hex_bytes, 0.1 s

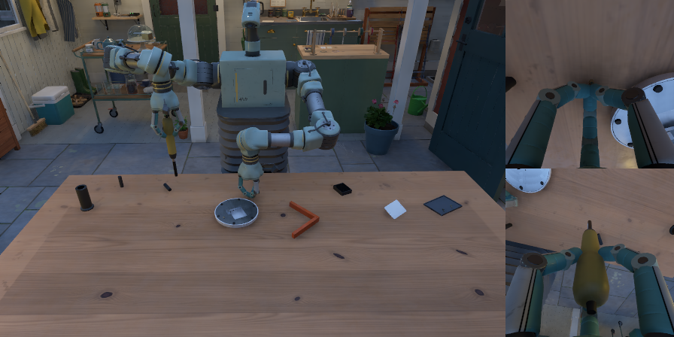R -293 496 1083, 0 100 2, -97 0 25, 23, tips 0 -19 145, 18 10 145, -16 9 145. L -16 772 1101, 0 100 0, 47 0 -88, 0, tips 0 6 143, 5 -3 143, -5 -3 143. Base. Camera 1545, -1 51 86, 100 1 0

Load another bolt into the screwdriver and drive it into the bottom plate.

800800800800800800F0C80080080D800800800800800800800800800800800800CA8800800800800800800800800800800800800
